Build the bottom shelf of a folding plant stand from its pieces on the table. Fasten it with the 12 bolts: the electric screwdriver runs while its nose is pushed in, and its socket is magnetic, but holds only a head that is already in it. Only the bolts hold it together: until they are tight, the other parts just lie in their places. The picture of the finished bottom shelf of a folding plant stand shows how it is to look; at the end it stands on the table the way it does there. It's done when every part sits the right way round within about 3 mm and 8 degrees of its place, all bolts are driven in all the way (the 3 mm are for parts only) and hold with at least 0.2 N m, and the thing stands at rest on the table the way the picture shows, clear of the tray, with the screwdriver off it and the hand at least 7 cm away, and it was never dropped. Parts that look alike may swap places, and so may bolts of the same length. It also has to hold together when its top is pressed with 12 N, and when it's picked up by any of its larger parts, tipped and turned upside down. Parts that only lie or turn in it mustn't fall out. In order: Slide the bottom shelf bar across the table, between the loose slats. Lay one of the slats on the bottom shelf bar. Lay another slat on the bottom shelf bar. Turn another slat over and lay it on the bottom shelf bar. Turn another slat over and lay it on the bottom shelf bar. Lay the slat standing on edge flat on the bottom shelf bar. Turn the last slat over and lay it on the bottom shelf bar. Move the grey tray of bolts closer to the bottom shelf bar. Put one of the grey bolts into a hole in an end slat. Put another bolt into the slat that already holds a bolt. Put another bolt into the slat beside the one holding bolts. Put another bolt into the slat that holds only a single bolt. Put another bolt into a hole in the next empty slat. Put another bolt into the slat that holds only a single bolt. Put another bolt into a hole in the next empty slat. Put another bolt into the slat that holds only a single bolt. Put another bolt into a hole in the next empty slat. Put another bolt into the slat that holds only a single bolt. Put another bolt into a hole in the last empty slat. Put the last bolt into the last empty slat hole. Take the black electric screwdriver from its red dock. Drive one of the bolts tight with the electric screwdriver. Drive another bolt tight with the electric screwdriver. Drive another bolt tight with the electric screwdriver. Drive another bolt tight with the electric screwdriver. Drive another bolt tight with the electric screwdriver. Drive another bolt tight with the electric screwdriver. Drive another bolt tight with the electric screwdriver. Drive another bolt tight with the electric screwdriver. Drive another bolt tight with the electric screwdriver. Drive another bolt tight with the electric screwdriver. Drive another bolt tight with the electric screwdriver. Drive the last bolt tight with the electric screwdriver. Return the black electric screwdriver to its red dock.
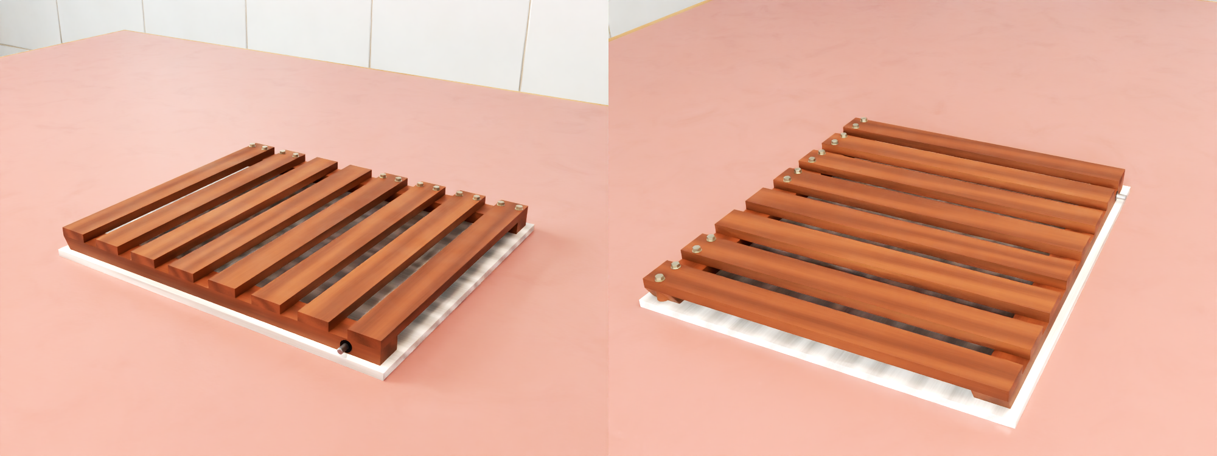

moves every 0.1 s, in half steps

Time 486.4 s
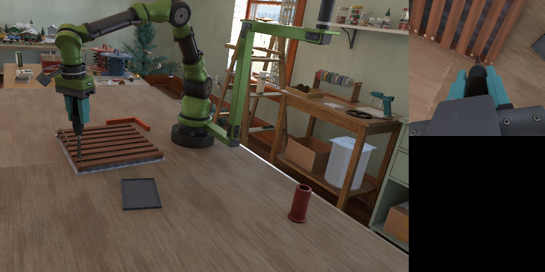C521 R417579473504599511592500462031e477499507

hold
hold
hold
hold
hold
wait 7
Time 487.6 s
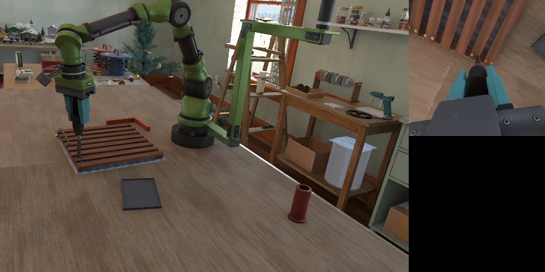C521 R417579473504599511592500462031e477499507

hold
hold
hold
hold
hold
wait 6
